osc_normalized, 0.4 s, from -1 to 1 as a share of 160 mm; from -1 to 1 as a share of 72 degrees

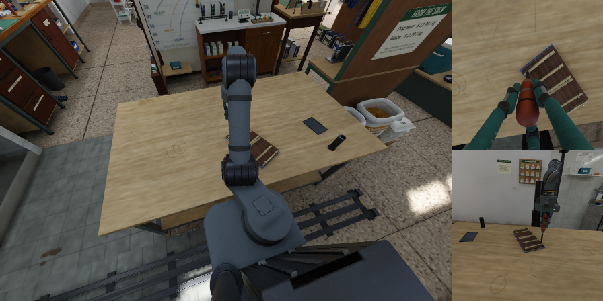R 613 -63 186, 0 -1 -100, 51 -86 1, 33. Base. Camera 9 148 798, 54 -16 -83, -29 -96 0

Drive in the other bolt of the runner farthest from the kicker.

[0.000, 0.000, 0.000, 0.000, 0.000, 0.000, 1.00, 0.000, 0.000, 0.000]
